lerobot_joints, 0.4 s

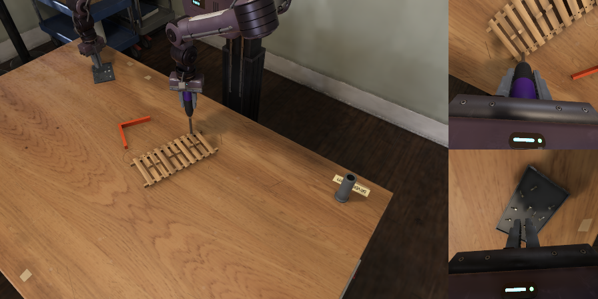R joints 37 95 -78 94 -49 3 -3, 289 -548 58, 0 3 -100, -100 -5 0, 7. L joints 106 24 -119 124 -64 0 36, 341 74 179, 0 0 -100, 51 -86 0, 31. Torso joints 780. Base. Camera 994 727 964, -53 -40 -75, -61 79 1
{"right_j1.pos": 37.4, "right_j2.pos": 94.8, "right_j3.pos": -77.9, "right_j4.pos": 93.7, "right_j5.pos": -49.4, "right_j6.pos": 3.2, "right_j7.pos": -2.9, "right_grip.pos": 7, "left_j1.pos": 106.2, "left_j2.pos": 24.3, "left_j3.pos": -119.0, "left_j4.pos": 123.9, "left_j5.pos": -63.5, "left_j6.pos": 0.1, "left_j7.pos": 36.3, "left_grip.pos": 28, "t1.pos": 780.3, "forward.pos": 0.0, "left.pos": 0.0, "turn_left.pos": 0.0}

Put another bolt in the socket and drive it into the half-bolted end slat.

{"right_j1.pos": 36.4, "right_j2.pos": 93.3, "right_j3.pos": -74.4, "right_j4.pos": 96.5, "right_j5.pos": -53.7, "right_j6.pos": 0.6, "right_j7.pos": -37.1, "right_grip.pos": 8, "left_j1.pos": 106.0, "left_j2.pos": 24.2, "left_j3.pos": -119.1, "left_j4.pos": 123.8, "left_j5.pos": -63.4, "left_j6.pos": -0.1, "left_j7.pos": 36.3, "left_grip.pos": 0, "t1.pos": 780.4, "forward.pos": 0.0, "left.pos": 0.2, "turn_left.pos": 0.0}
